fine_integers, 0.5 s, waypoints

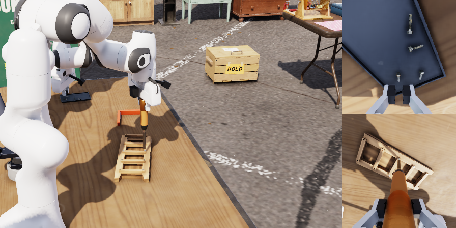R 462 -3 234, 0 0 -100, 23 -97 0, 34. L 210 679 30, 0 0 -100, -49 -87 0, 10. Camera 111 -1511 940, 26 86 -43, 96 -28 2
46242,-283,23395,-31172,-3713,-67,3432,20977,67894,3028,30372,-7928,-19,955

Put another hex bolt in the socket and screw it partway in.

46514,-187,22817,-31163,-3710,-54,0,20995,68013,2332,30505,-7434,-15,978
